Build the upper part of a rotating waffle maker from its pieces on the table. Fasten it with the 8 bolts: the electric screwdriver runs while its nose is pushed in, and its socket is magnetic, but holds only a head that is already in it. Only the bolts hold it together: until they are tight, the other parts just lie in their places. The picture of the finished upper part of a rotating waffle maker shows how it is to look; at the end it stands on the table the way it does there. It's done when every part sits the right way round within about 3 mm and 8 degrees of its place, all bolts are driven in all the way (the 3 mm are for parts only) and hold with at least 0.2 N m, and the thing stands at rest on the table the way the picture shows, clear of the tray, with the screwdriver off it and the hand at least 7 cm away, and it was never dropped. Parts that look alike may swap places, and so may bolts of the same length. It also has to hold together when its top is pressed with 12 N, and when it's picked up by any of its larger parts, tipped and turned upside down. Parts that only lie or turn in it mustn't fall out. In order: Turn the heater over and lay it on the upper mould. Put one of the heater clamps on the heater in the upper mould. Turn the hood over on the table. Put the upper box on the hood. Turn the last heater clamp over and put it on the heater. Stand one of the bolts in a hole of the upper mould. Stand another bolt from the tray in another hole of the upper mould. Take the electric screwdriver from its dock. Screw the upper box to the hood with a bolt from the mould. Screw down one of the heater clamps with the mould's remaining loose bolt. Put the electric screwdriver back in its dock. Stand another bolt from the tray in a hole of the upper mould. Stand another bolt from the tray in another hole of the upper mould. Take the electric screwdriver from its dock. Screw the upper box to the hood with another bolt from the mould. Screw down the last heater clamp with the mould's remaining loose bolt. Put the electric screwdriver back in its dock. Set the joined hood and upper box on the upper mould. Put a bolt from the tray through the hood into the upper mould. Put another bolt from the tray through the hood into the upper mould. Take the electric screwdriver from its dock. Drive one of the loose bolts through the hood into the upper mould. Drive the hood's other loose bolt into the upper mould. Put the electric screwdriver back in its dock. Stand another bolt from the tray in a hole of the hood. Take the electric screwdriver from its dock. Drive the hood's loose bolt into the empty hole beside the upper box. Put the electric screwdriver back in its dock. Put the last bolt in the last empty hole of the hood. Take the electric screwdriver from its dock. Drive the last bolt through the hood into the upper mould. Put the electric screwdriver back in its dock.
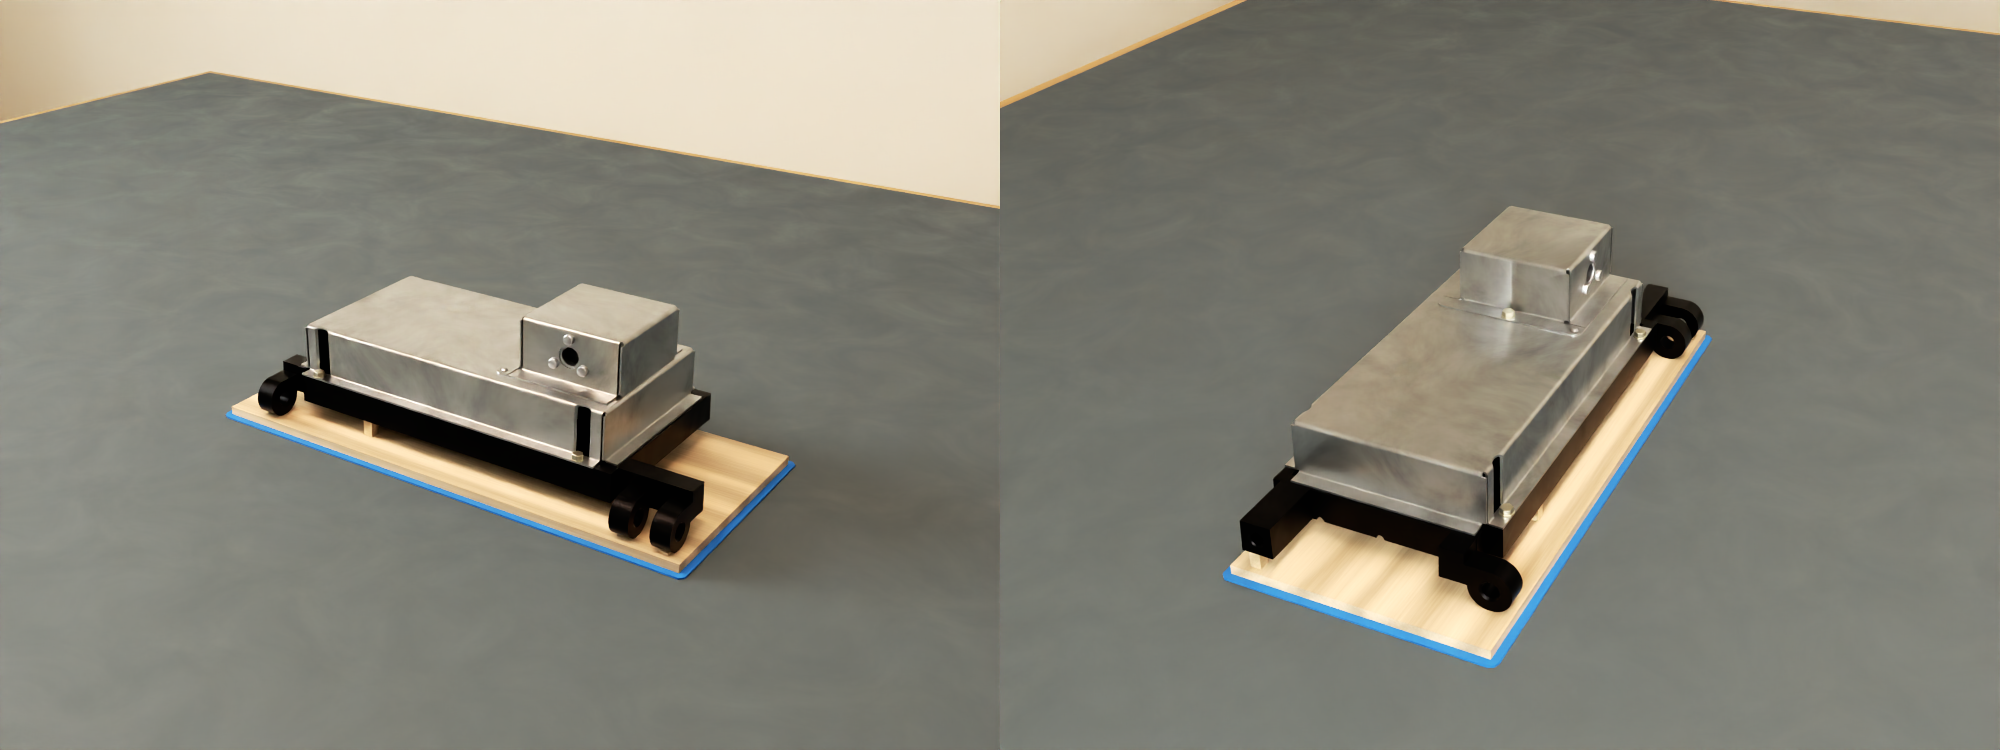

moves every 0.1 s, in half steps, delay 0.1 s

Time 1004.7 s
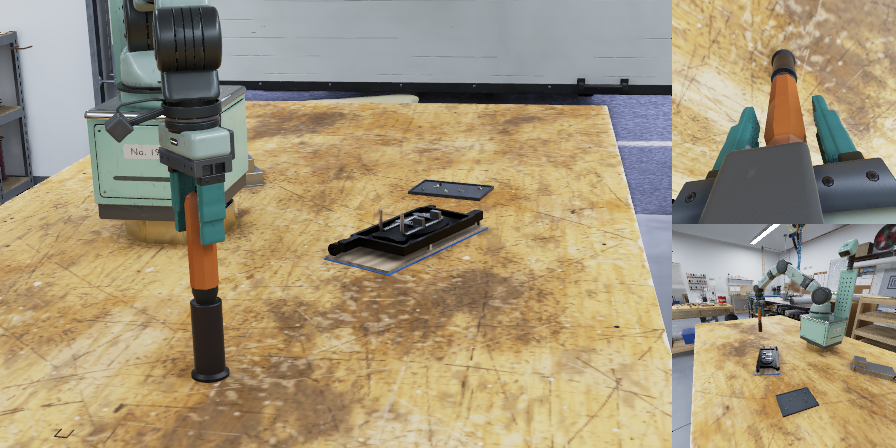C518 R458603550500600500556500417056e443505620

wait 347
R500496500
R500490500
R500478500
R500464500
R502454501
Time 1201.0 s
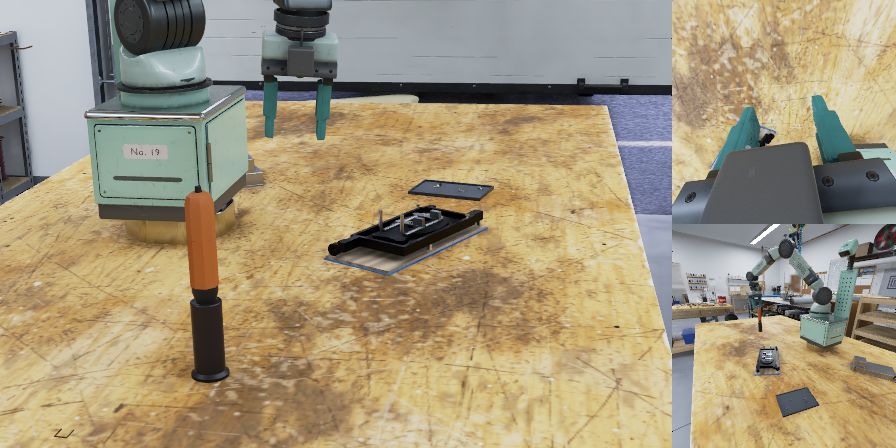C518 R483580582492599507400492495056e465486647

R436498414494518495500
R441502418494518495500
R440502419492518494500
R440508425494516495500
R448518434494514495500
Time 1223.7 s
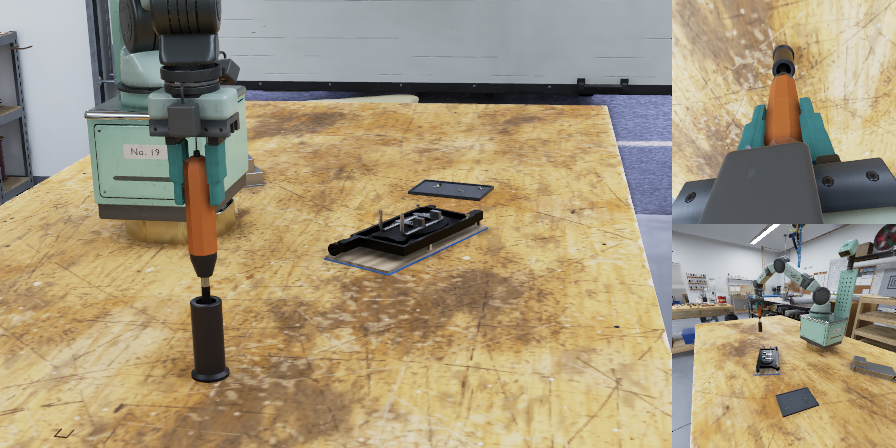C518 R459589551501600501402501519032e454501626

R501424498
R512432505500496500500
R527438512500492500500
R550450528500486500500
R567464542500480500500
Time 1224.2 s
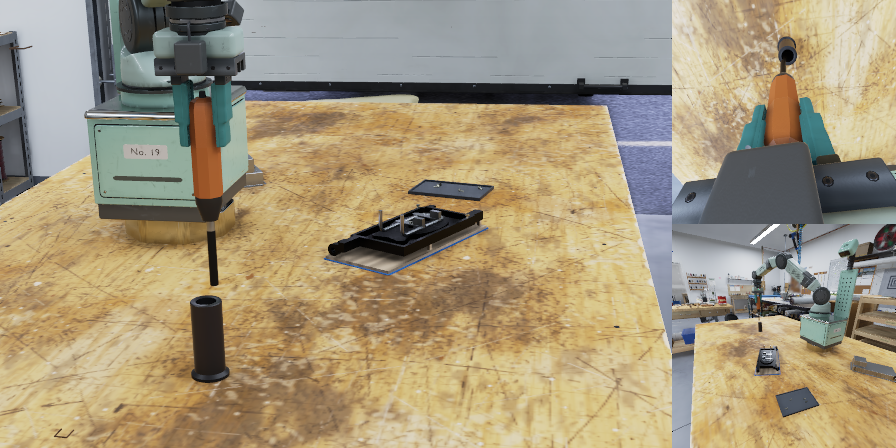C518 R464572553501600501401500514032e455495632

R577476558500474500500
R573484568500472500500
R573488578500472500500
R571494584500472500500
R565496587500472500500
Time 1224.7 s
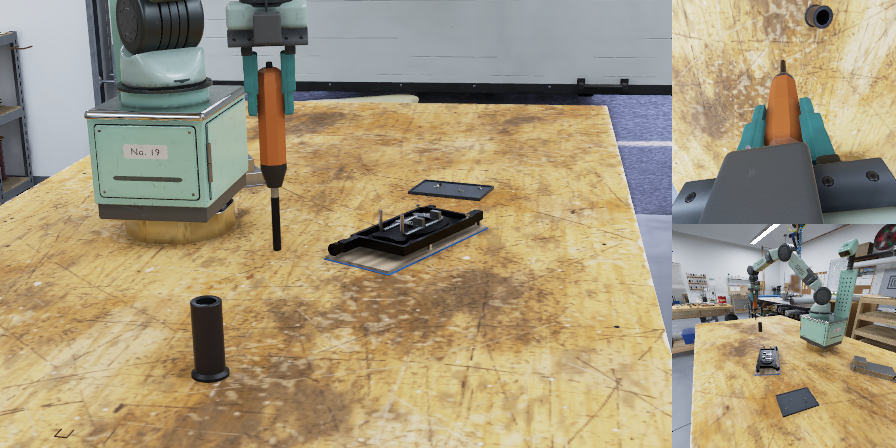C518 R485569573500600500401500486032e461485645

R563494593500472500500
R557494594501474498500
R558496597501472498500
R555498594502472501500
R556500595502472501500
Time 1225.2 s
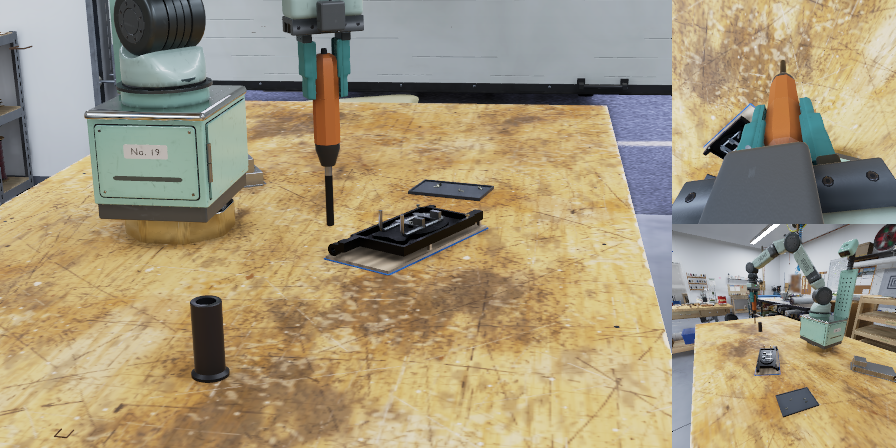C518 R499569596500600500407500464032e462477660

R553500596500472500500
R551500596500472500500
R548500599500472500500
R542500597500474500500
R542502600500472500500
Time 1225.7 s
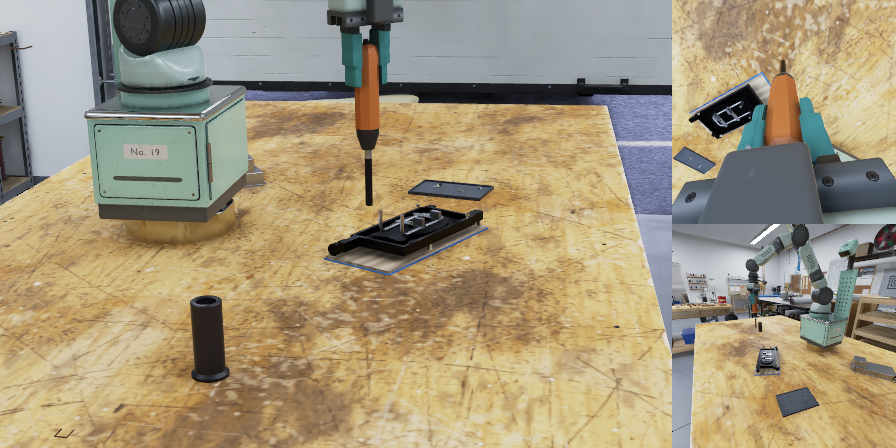C518 R514570623500600500420500440032e462472672

R544504601501472498500
R542506600501472498500
R541508601500472500500
R540512603500472500500
R540514600500472500500
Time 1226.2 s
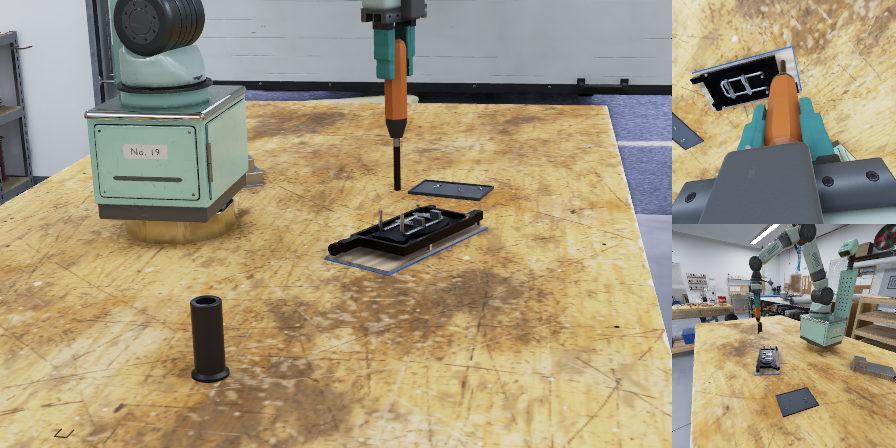C518 R524572647500600500436500423032e463470681

R535512599502472501500
R531512601502472501500
R526514601500472500500
R523516604500472500500
R519518603500474500500
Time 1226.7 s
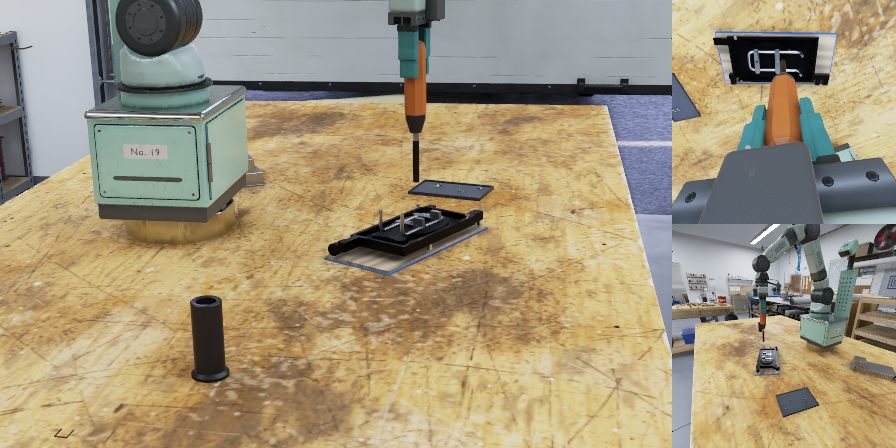C518 R532576674500600500458500409032e467471688

R515524605500472500500
R507530599500474500500
R503532593500476500500
R500528570502482501500
R500520544501488498500
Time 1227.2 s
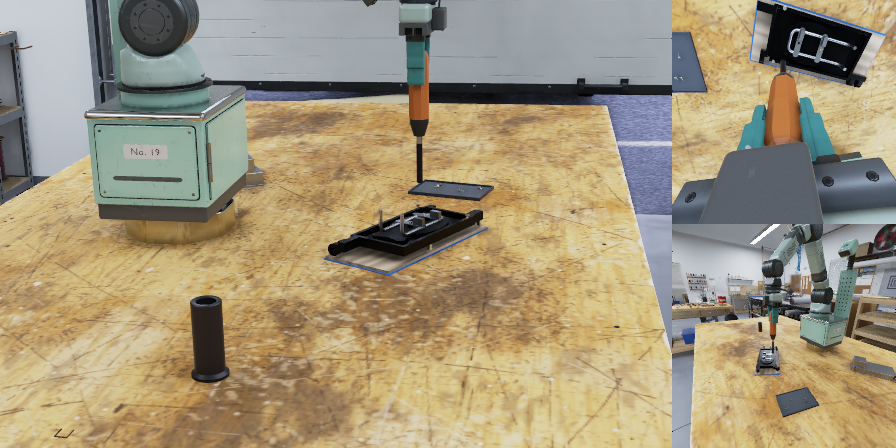C518 R534585699499600500479500402032e472473695

R498512522501494498500
R499504507500498500500
hold
hold
hold
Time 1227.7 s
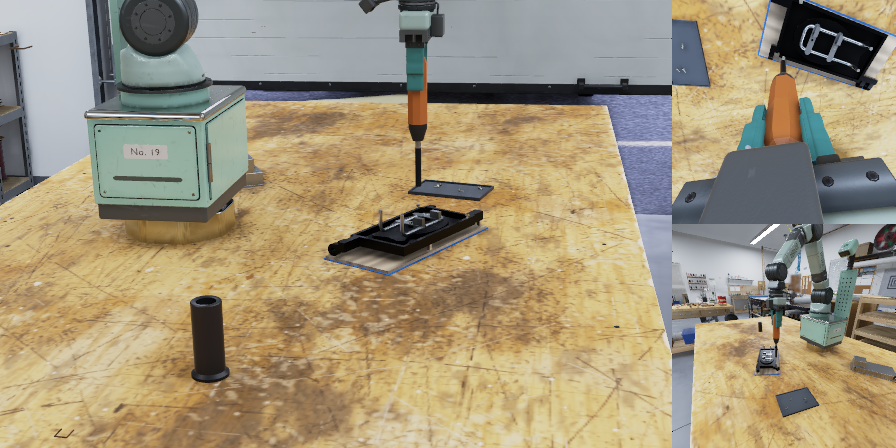C518 R534586701500600500481500402032e473474696

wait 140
R500498500500496500500
R500498500500490500500
R498498499500484500500
R497500500500474500500
R497502500500468500500
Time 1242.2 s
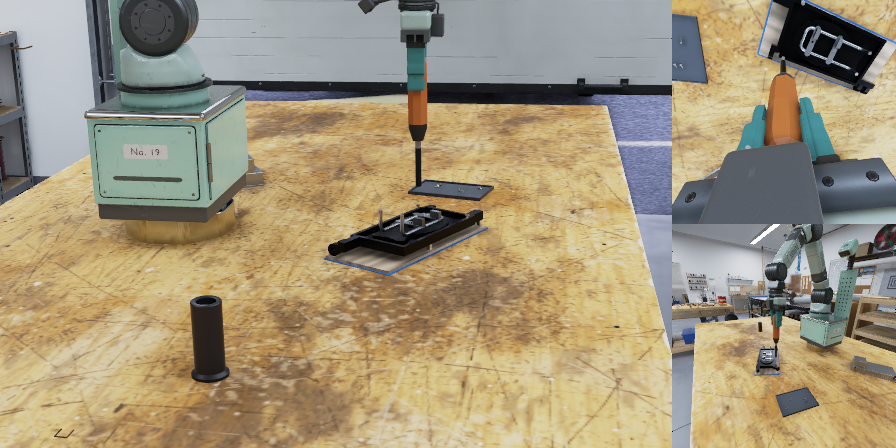C518 R534586700500600500490500401032e473474695

R498506499500466500500
R498512499500470500500
R500524503500476500500
R502528501500482500500
R500524500500486500500
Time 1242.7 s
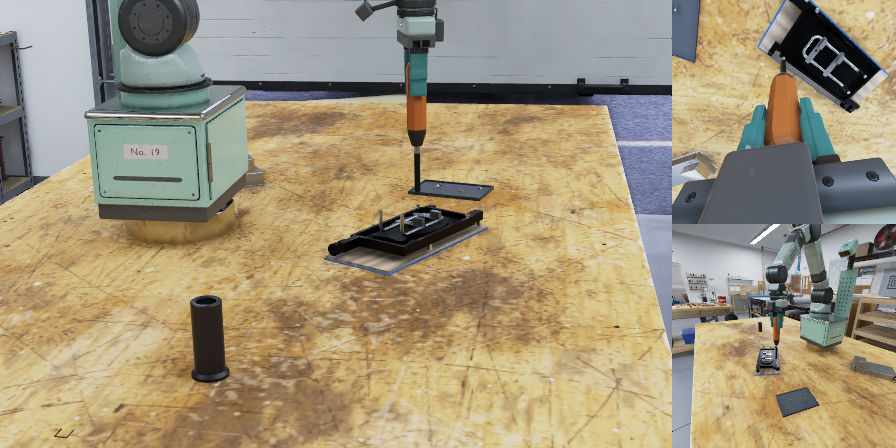C518 R534591701500600500516500401032e476476693

R501514498500492500500
hold
R500500500
hold
hold
hold
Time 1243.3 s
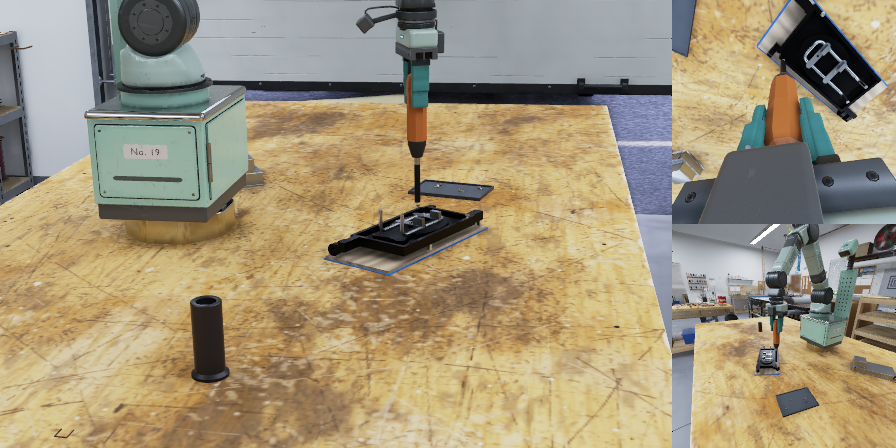C518 R534594700500600500521500402032e477477693

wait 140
R501498498
hold
R501498498
hold
hold
hold
hold
hold
hold
hold
hold
hold
hold
hold
hold
hold
hold
hold
hold
hold
hold
hold
hold
R500500500
R500502500
hold
R500500500
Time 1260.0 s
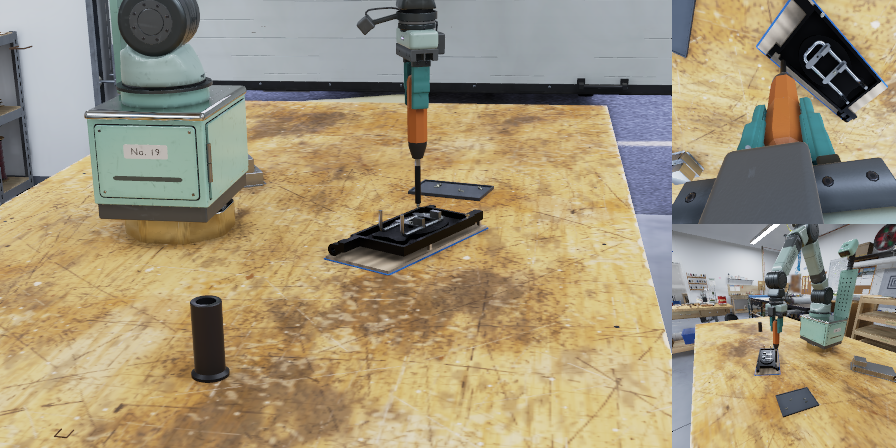C518 R534594700500600500521500402032e478477693

hold
R500500500
R500500500
R500502500
R500502500
R500502500
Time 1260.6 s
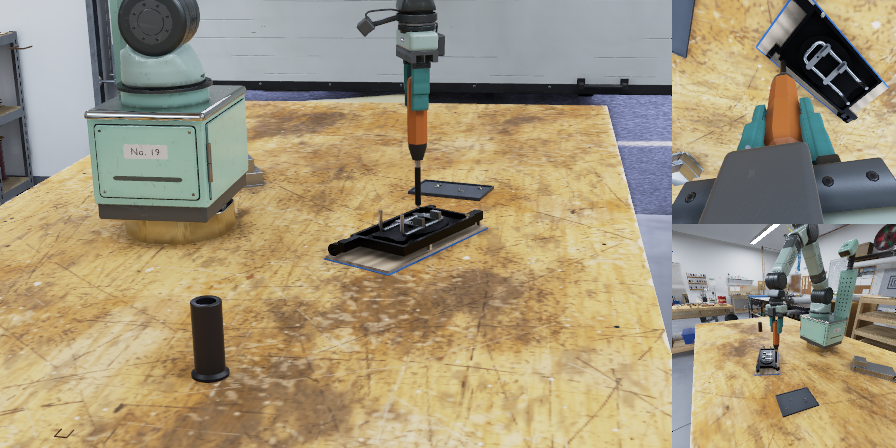C518 R534595700500600500521500402032e478478693

hold
R500498500
hold
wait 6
R500494500
R502490501
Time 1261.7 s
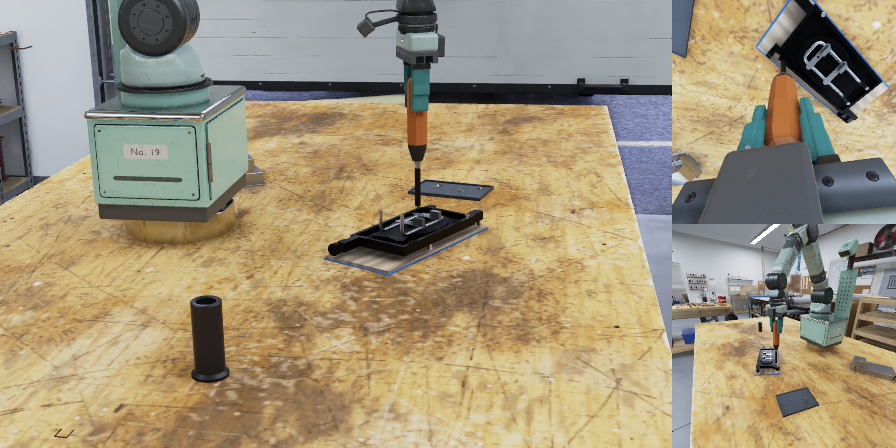C518 R534595700500600500521500402032e478478693

R500480500
R500470500
R501464498
R500464500
R500470500
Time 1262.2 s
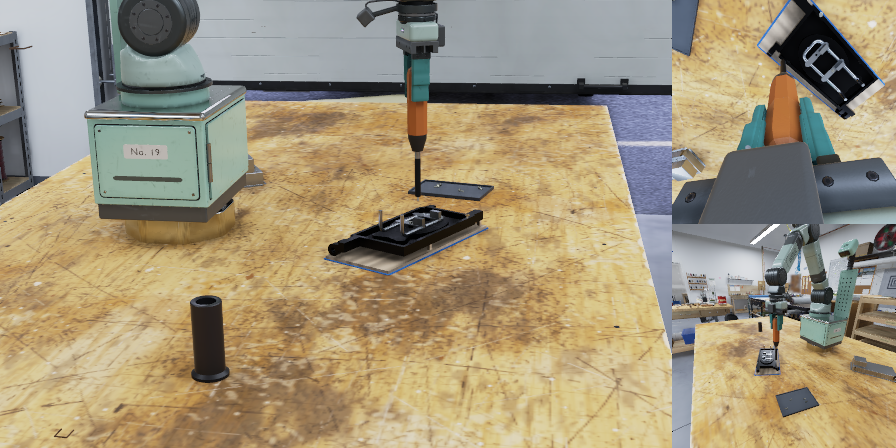C518 R534589700500600500521500402032e474475693

R500480500
R500488500
hold
hold
hold
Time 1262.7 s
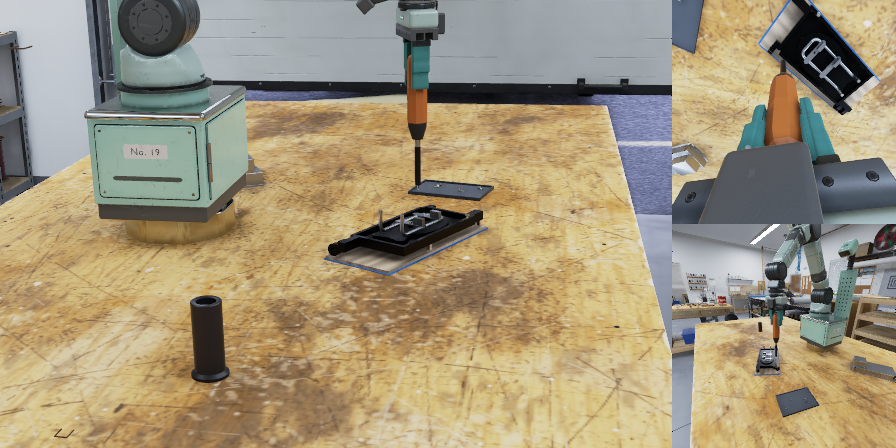C518 R534586700500600500521500402032e473474693

hold
hold
hold
hold
hold
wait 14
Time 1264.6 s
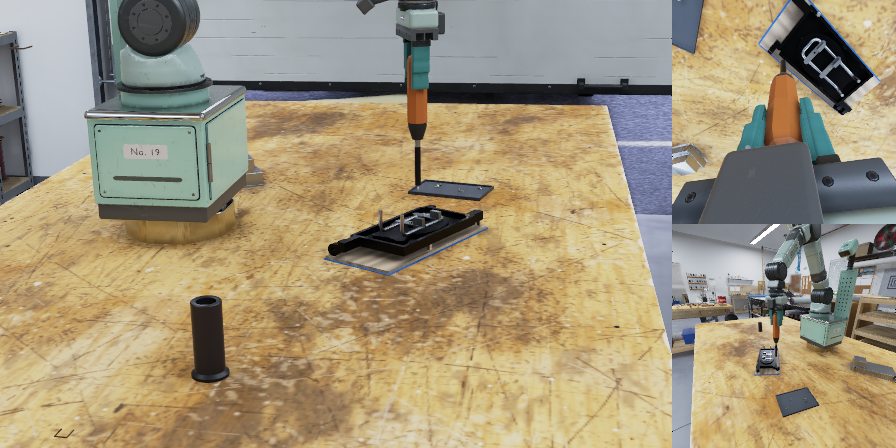C518 R534586700500600500521500402032e473474693

hold
hold
hold
hold
hold
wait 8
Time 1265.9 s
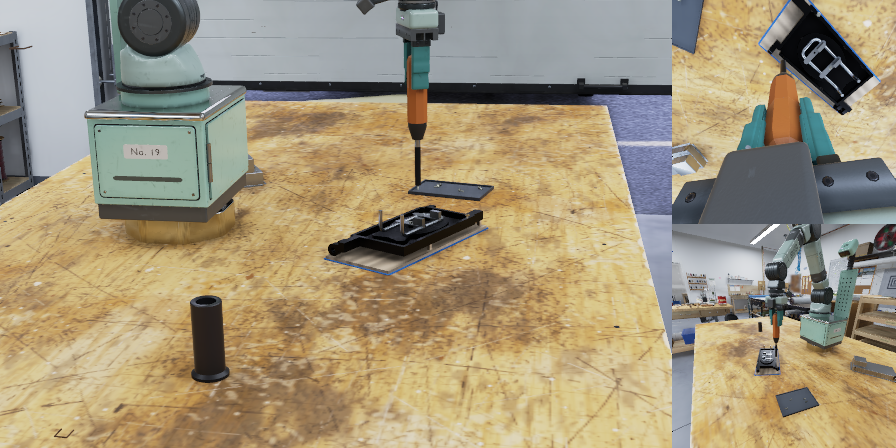C518 R534586700500600500521500402032e473474693

hold
hold
hold
hold
hold
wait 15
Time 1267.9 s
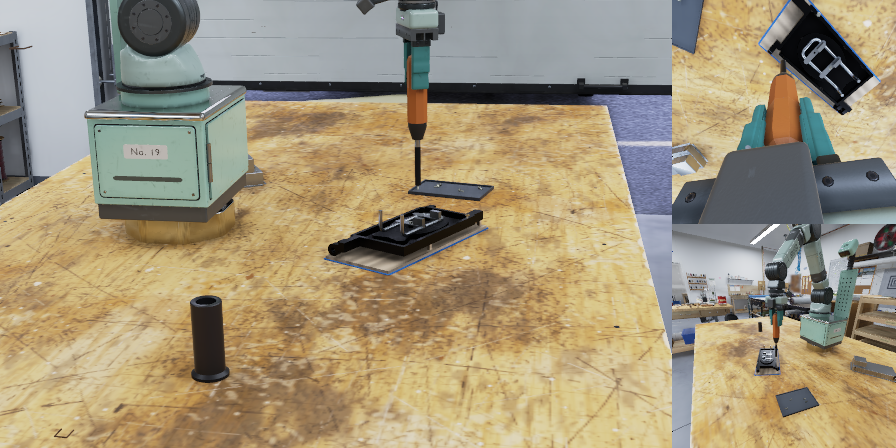C518 R534586700500600500521500402032e473474693

hold
hold
hold
hold
hold
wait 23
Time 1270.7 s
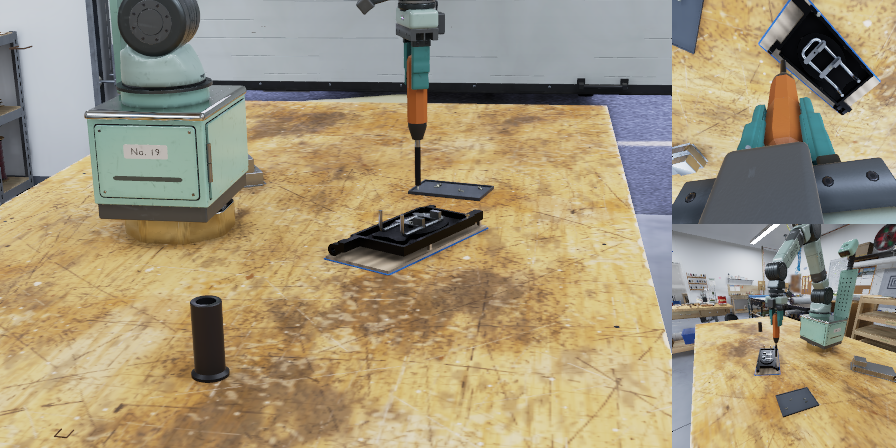C518 R534586700500600500521500402032e473474693

hold
hold
hold
hold
hold
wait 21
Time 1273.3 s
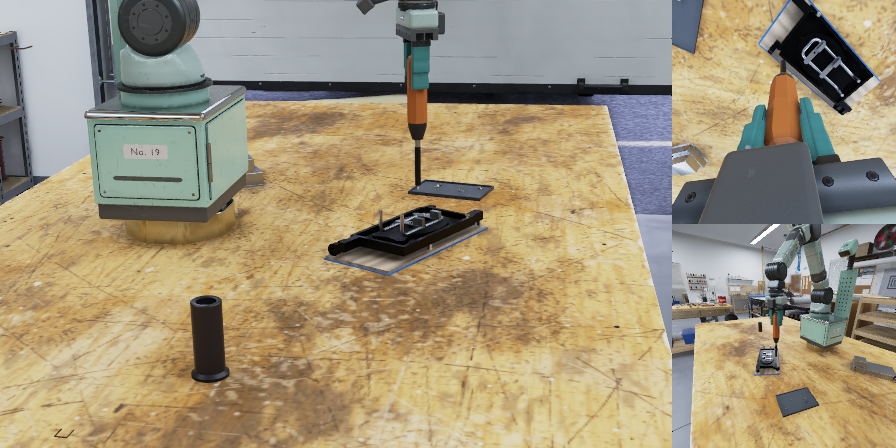C518 R534586700500600500521500402032e473474693

hold
hold
hold
hold
hold
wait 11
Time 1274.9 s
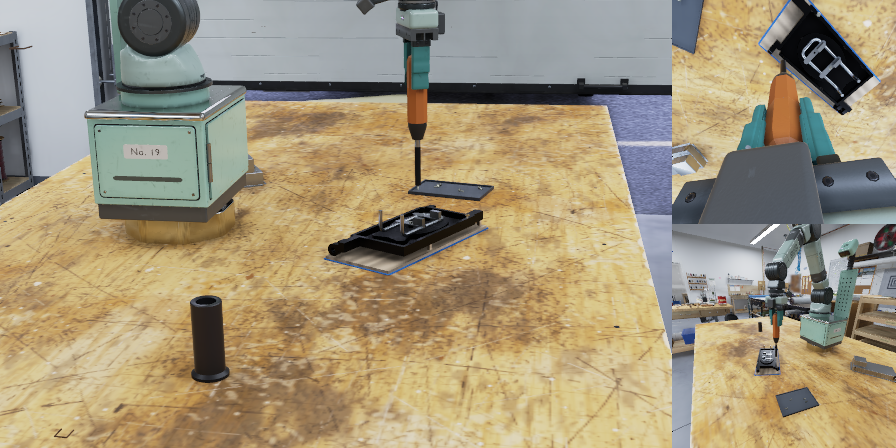C518 R534586700500600500521500402032e473474693

hold
hold
hold
hold
hold
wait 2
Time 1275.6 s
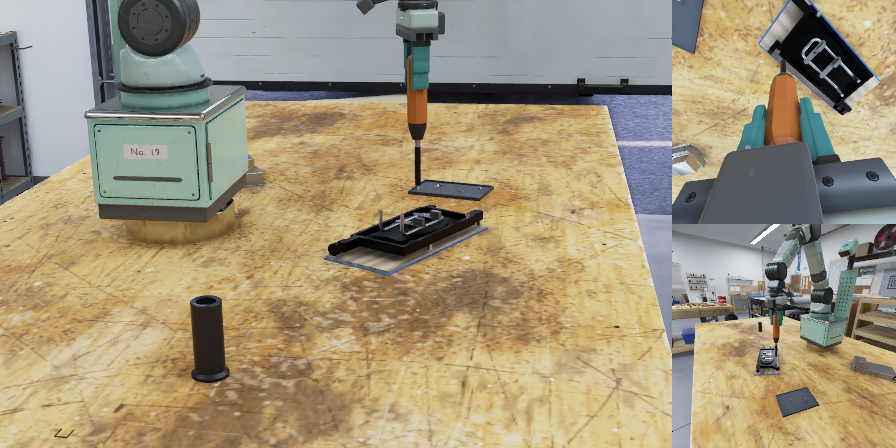C518 R534586700500600500521500402032e473474693

hold
hold
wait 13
R492492506
R482486516
R461480535500498500500
